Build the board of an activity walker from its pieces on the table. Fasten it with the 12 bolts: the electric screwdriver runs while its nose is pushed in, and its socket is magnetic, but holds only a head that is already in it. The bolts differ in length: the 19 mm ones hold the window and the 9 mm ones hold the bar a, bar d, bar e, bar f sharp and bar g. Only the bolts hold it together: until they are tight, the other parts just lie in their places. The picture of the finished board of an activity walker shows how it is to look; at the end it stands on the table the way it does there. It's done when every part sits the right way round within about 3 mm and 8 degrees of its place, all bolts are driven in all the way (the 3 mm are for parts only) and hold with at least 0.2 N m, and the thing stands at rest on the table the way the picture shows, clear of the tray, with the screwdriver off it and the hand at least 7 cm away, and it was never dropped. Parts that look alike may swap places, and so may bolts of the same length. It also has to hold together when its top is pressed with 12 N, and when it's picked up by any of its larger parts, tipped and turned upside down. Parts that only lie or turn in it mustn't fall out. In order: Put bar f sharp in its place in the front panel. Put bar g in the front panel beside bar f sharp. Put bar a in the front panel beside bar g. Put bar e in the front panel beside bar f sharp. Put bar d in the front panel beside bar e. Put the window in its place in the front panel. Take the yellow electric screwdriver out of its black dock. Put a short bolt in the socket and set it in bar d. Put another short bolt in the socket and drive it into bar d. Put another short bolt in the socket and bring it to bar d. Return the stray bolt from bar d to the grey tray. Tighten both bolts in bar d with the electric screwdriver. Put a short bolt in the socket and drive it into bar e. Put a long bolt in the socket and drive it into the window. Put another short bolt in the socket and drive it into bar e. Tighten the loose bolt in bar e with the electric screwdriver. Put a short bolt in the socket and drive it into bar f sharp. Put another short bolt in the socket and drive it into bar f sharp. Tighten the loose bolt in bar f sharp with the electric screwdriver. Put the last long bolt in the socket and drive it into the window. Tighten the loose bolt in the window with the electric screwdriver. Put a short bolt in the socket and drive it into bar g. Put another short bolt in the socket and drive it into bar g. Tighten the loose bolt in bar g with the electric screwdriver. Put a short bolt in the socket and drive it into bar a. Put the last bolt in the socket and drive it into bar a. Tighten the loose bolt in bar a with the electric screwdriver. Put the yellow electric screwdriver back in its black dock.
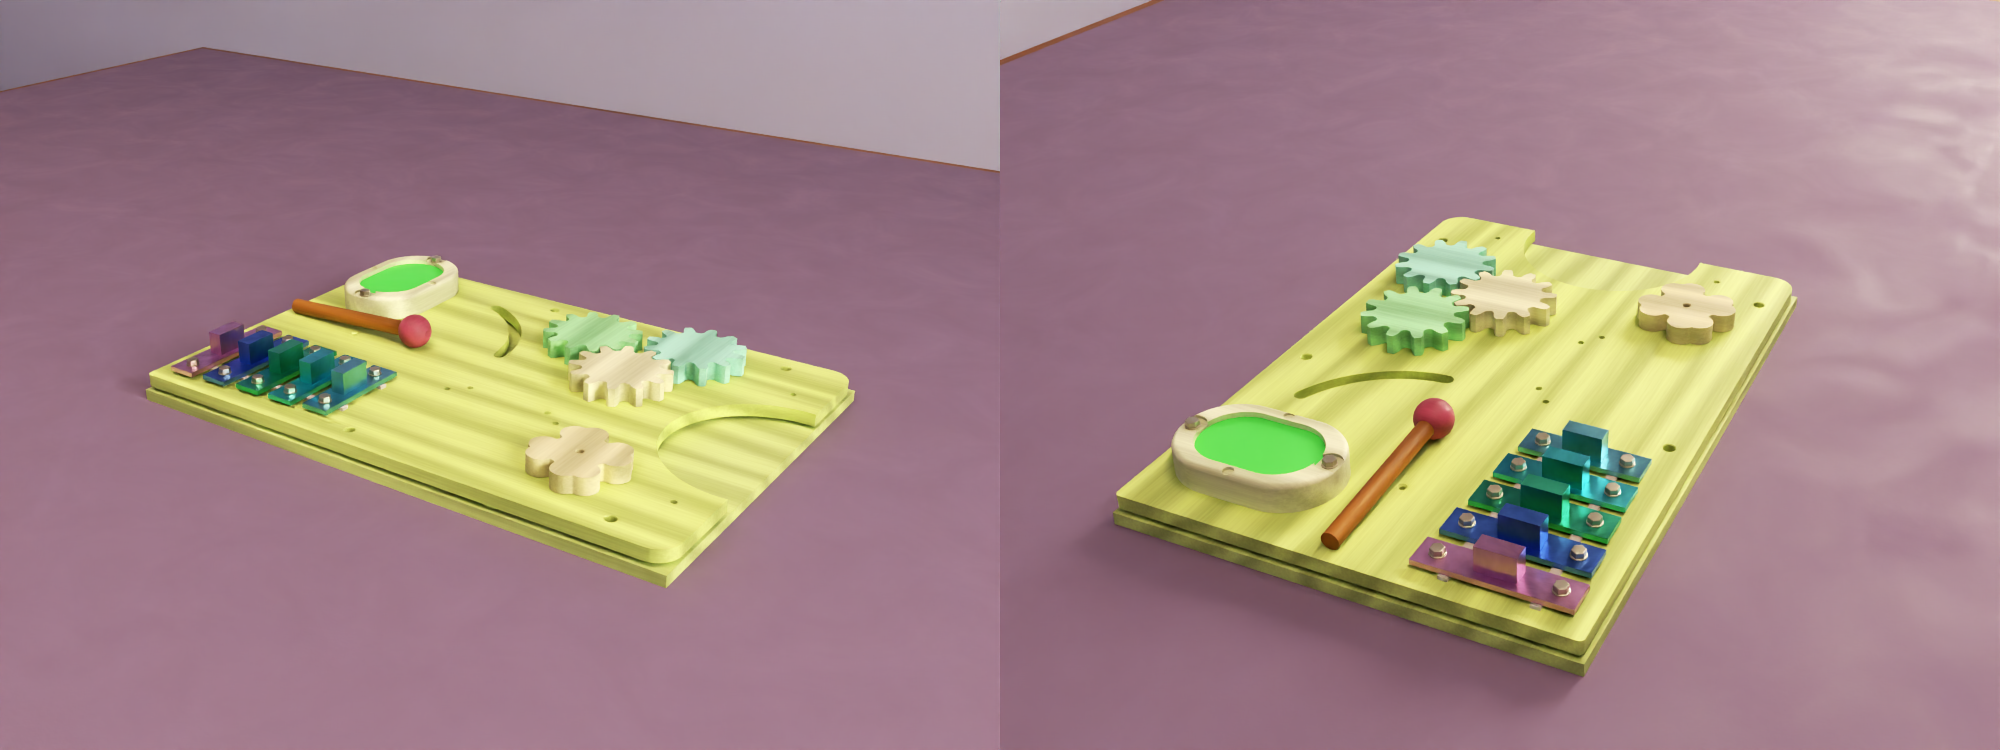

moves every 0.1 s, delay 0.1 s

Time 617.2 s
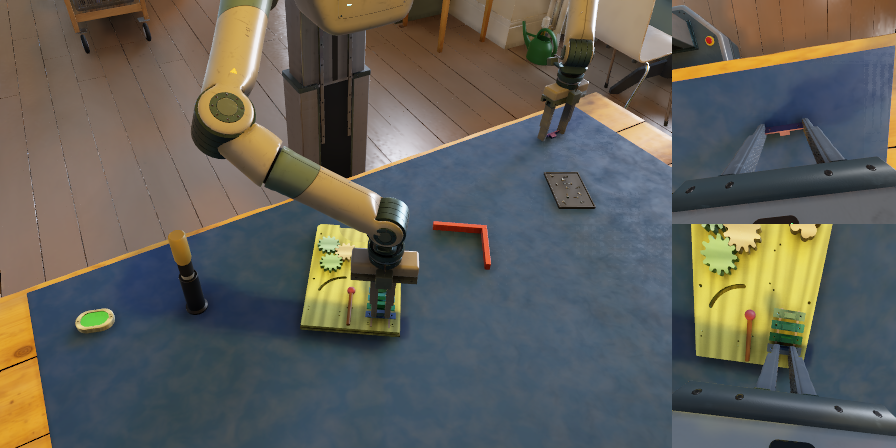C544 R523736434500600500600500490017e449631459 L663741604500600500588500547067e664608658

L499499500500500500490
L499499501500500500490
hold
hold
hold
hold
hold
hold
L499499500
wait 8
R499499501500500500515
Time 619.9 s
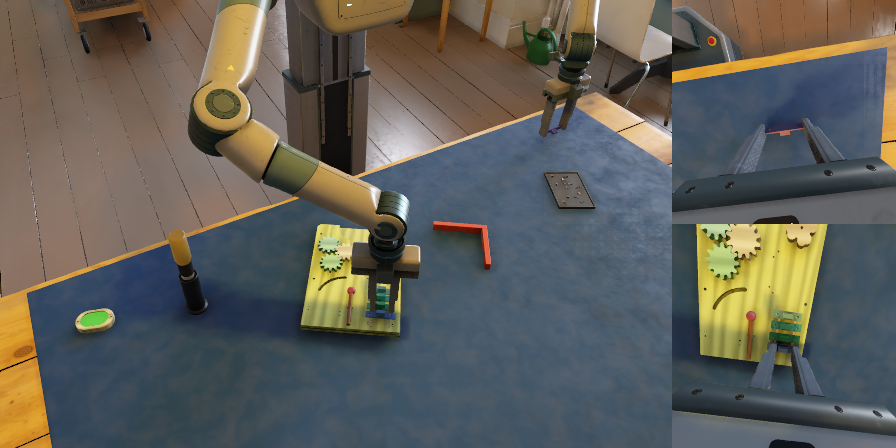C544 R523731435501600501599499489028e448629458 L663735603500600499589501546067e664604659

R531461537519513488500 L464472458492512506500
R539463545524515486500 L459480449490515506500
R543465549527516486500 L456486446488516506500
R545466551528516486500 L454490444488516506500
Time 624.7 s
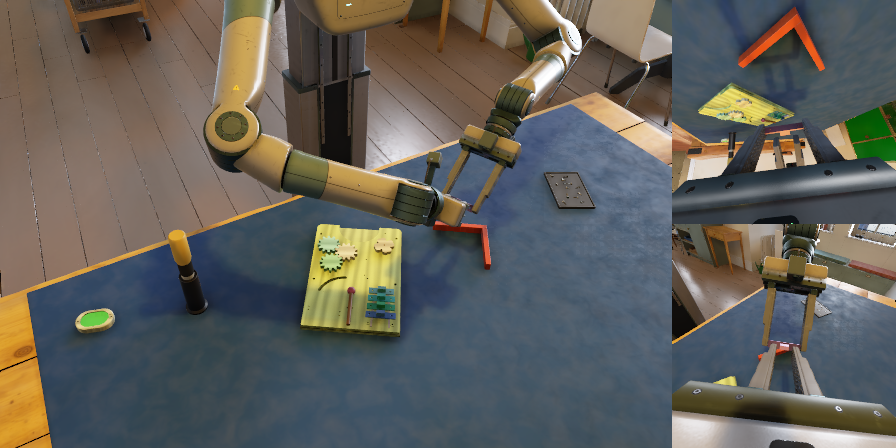C544 R565701482548559565580501440028e453643464 L568706486451560437580501439067e646665602

R503505506
R503504506
R503504506
R503504506
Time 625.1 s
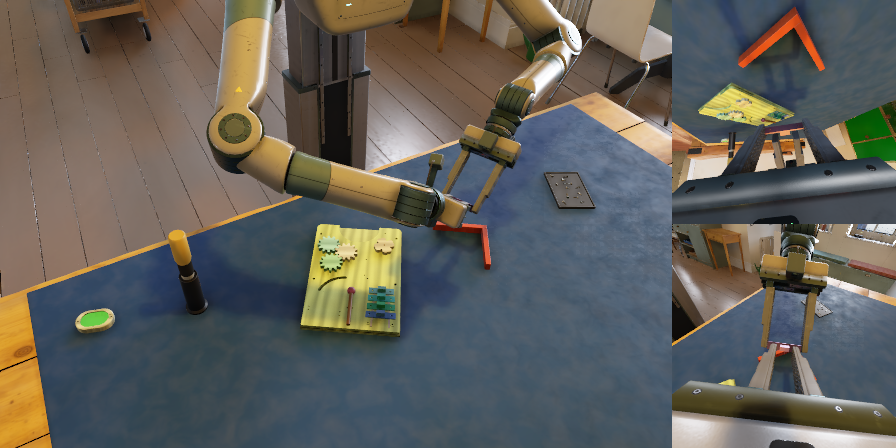C544 R566703484549558565579502439028e454644464 L568706486451560437580501439067e646665602

R503504506
R502503506
R501502505
R501501503
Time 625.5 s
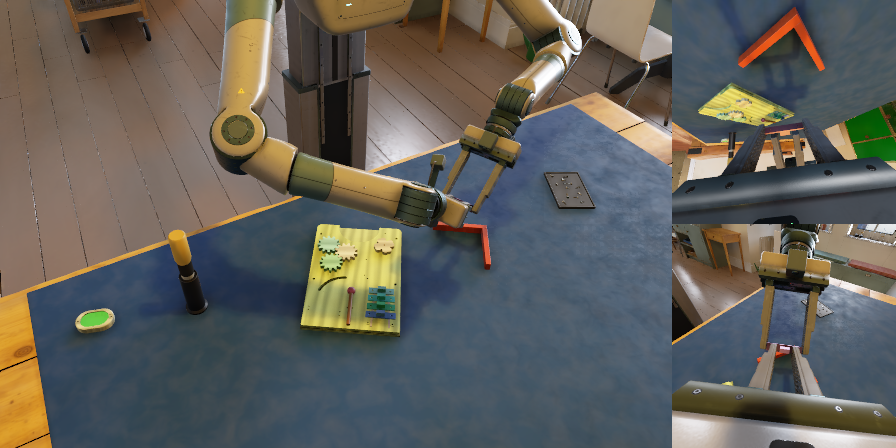C544 R568704486549558565579502439028e455645465 L568706486451560437580501439067e646665602

hold
hold
hold
R499499501500500500472
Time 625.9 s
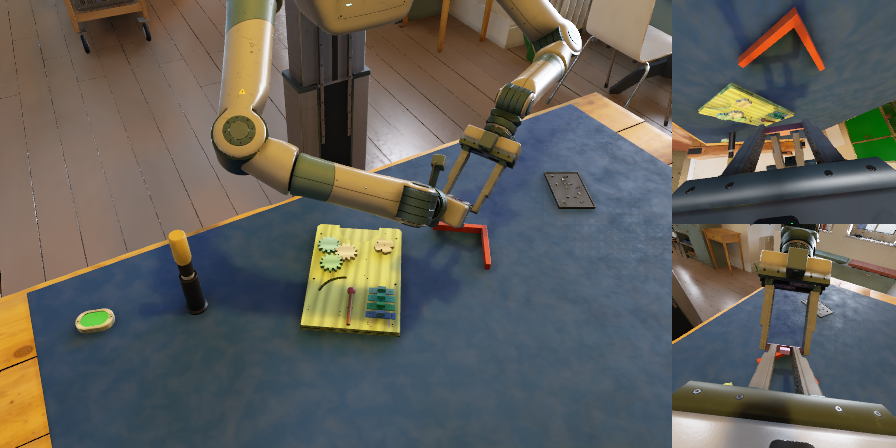C544 R568705486549558565579502439028e455645465 L568706486451560437580501439067e645665602

hold
hold
hold
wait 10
L500499501499500499515
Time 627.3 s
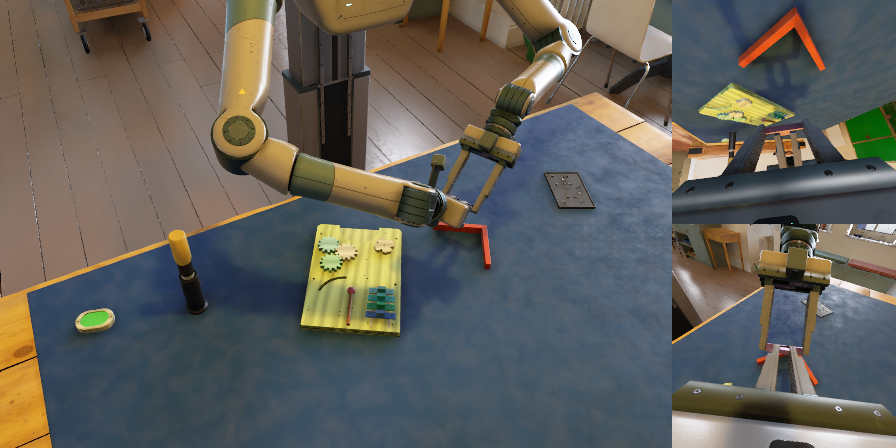C544 R568705486549558565579502439017e455645465 L568706487451560437579501439067e646665601

hold
hold
hold
L500498502
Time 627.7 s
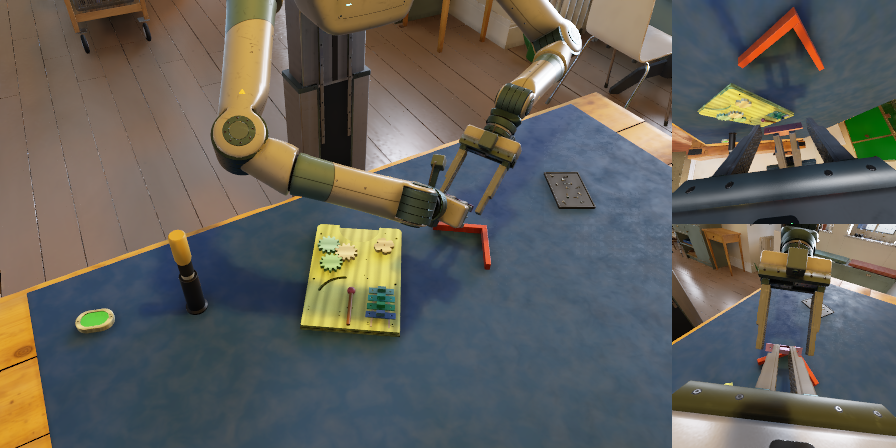C544 R568705486549558565579502439017e455645465 L568706487451560436579500439082e646665602

L502494505
L508490512502499500500
L518485523505497500500
R498498499 L528485534512494499500
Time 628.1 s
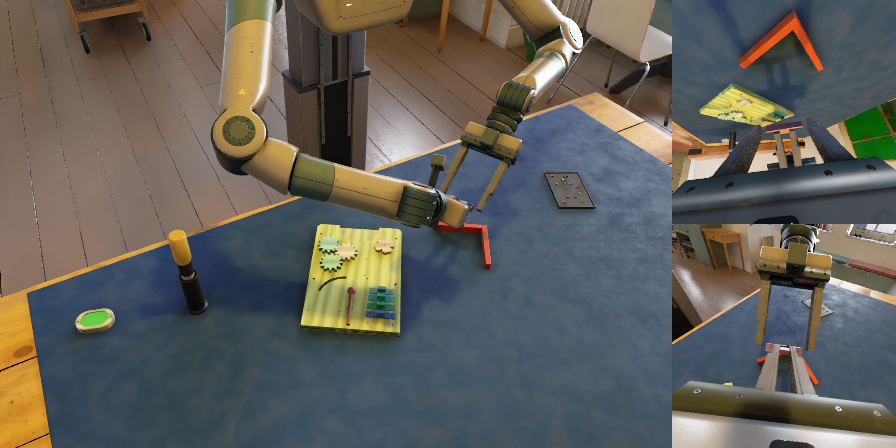C544 R568705486549558565579502439017e455645465 L570704489452561437580500440082e646664603

R496496495499500500500 L536491544520491497500
R489497486495498501500 L540499550527487496500
R479502474489496502500 L542505552531484494500
R469509462482493504500 L543508552533482492500
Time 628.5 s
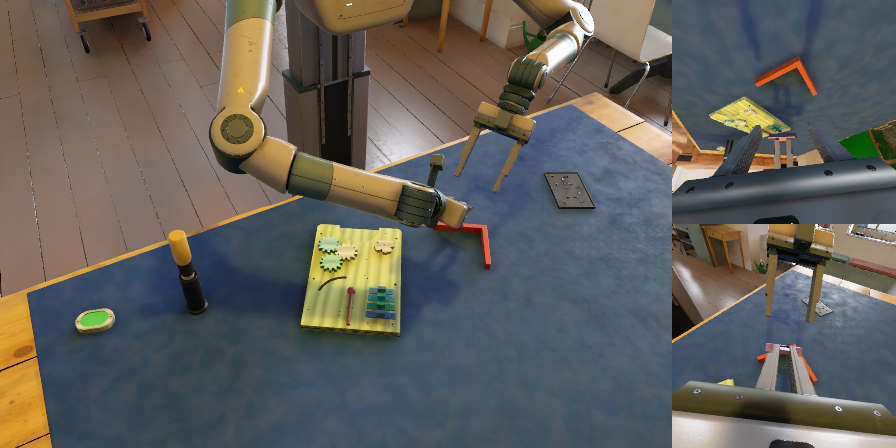C544 R566704484548560564580501440017e454645465 L581702502460574446586510450082e653657609

R461516453476491505500 L543509552533481491500
R456520446473489507500 L543509552532479489500
R453522444471487509500 L543508554531478488500
R452524443471486510500e493473489 L542507552529478487500e508486489
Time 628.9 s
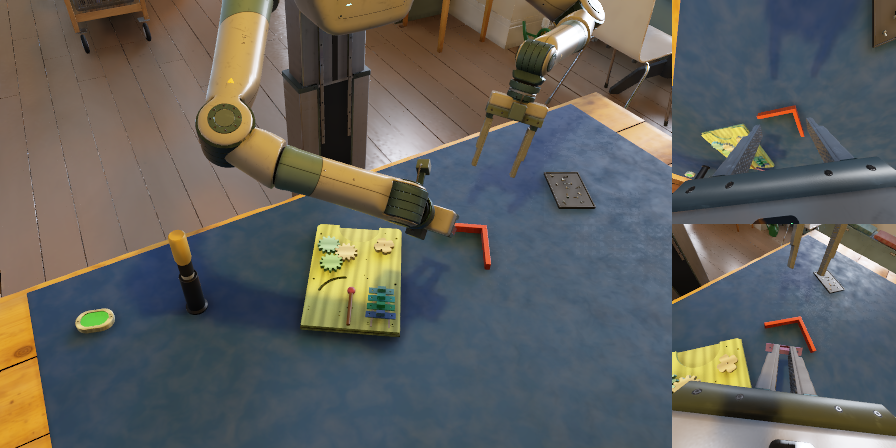C544 R554709469538577551586491449017e450638462 L595705518477592469595515474082e658650609

R451525442471485511500 L540506549526480486500
R451526442472485512500 L534505541522482487500
R451524440472485513500 L526504531516487490500
R453523442474485513500 L517502521511491493500
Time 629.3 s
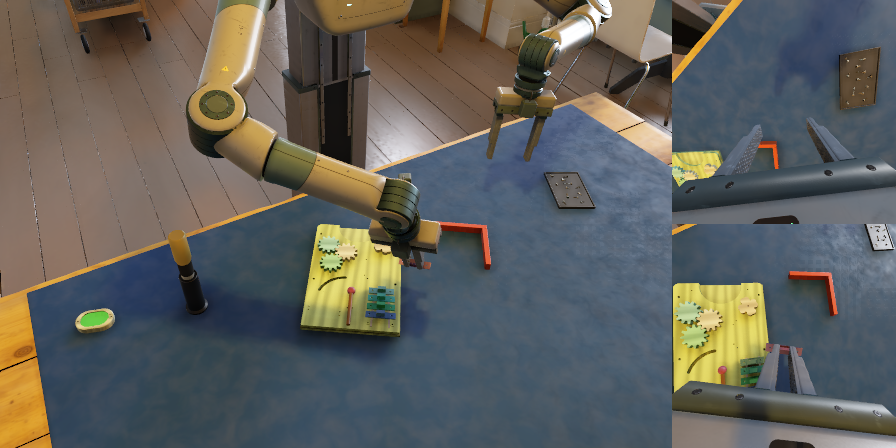C544 R539718450521593529594489467017e448630459 L608707533495600492600505499082e660646607

R456522444475485514500
R462524453479487513500
R471526464484490510500
R481525477490493507500
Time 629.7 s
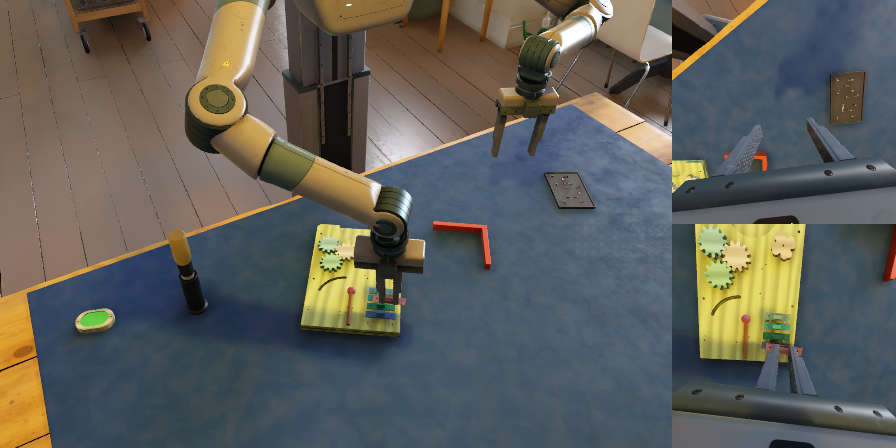C544 R525726433505600506599496485017e447627457 L611708537500600499600500505082e660646606

R490521489
R496515496
R499509500
R499505501
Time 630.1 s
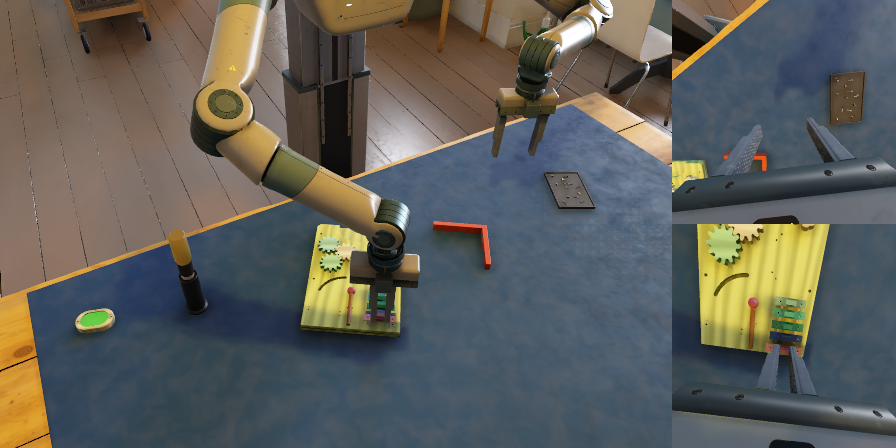C544 R522733428500600500599500490017e450629458 L611708537500600500600500505082e660646606

hold
hold
hold
hold
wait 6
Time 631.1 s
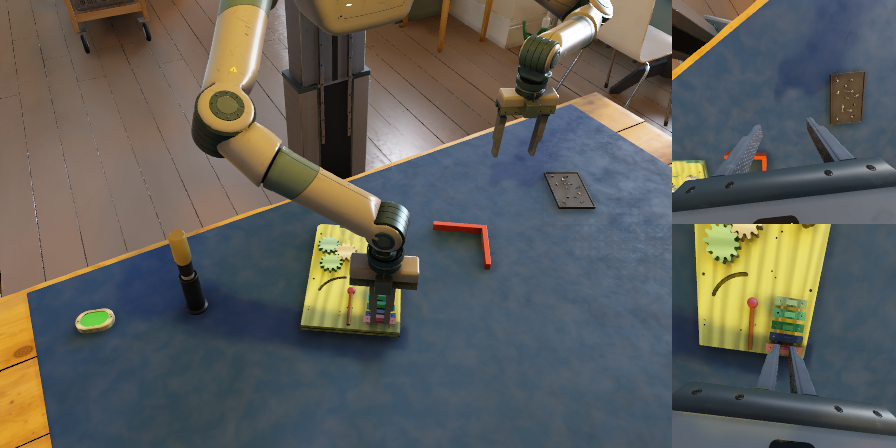C544 R522734428500600500599500489017e450630458 L611708537500600500600500505082e660646606

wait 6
R500500500
R500501500500500499500
R500503500501499499500
R499503500
R499503500
hold
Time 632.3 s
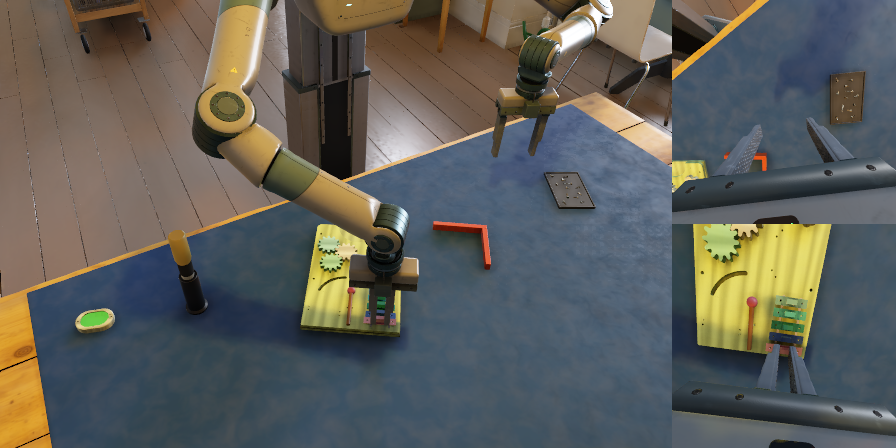C544 R522735428501600501600499490017e450630458 L611708537500600500600500505082e660646606

R500501501
R500501500
R500501500
R500501500
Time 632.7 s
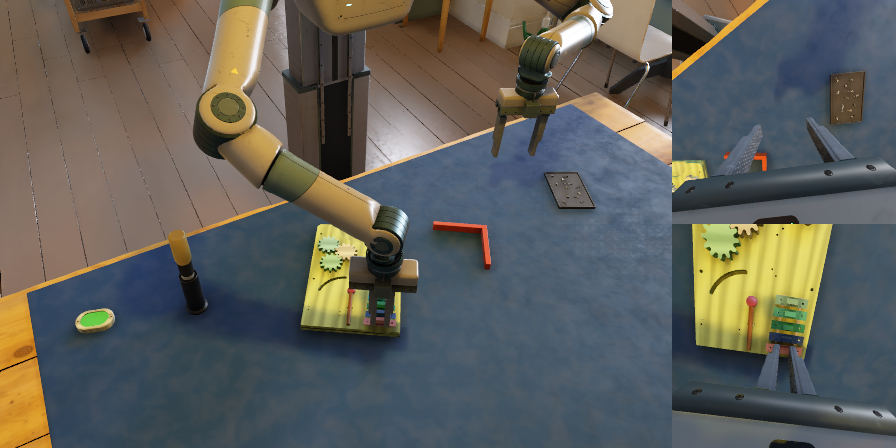C544 R522736428501600501600499490017e450631458 L611708537500600500600500505082e660646606

R500501501
R500501501
hold
R499499501
R500499501
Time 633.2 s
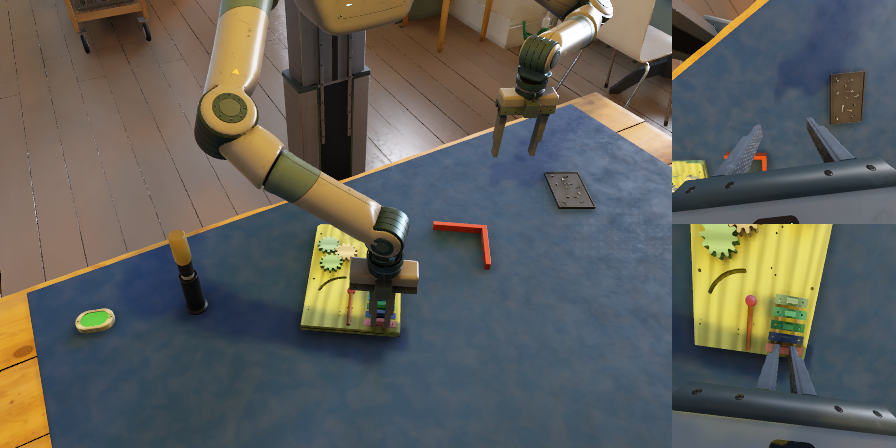C544 R522736428500600501600500490017e451631459 L611708537500600500600500505082e660646606

hold
hold
hold
hold
R499499501
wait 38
R500499501500500500514
R500499501500500500511
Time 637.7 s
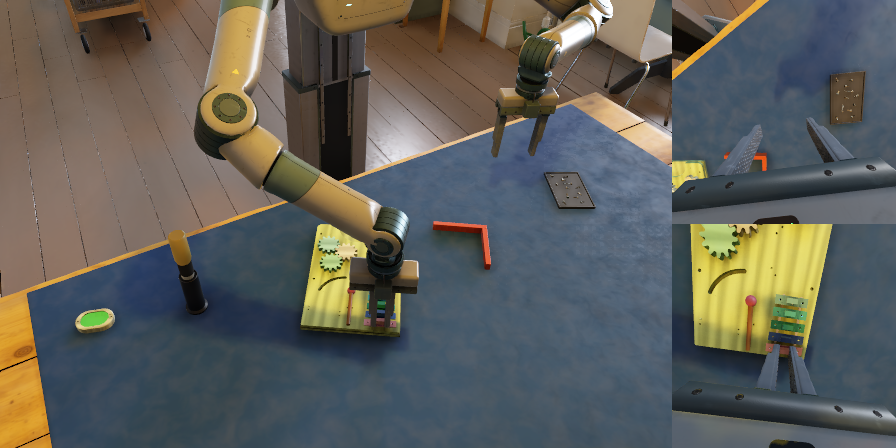C544 R522736428501600501600499490017e451631459 L611708537500600500600500505082e660646606

hold
R499495501
R499489501
R494479498500505500500
